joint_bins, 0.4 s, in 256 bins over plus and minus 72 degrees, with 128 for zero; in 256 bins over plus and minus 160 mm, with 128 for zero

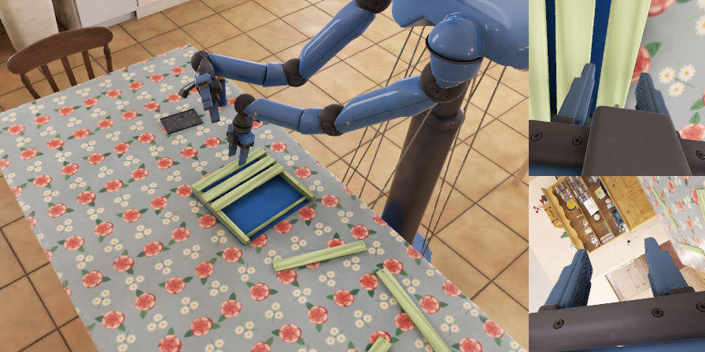R joints 16 30 72 84 -104 -150, 607 -141 327, 7 99 -16, -32 -13 -94, 58. L joints -45 40 43 -10 -80 70, 520 -174 73, 16 7 -98, 41 -91 0, 47. Torso joints 717. Base. Camera 818 1112 1414, -20 -64 -74, -96 27 2

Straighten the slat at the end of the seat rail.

128 128 128 128 128 128 158 128 132 115 128 137 130 128 128 128 128 128
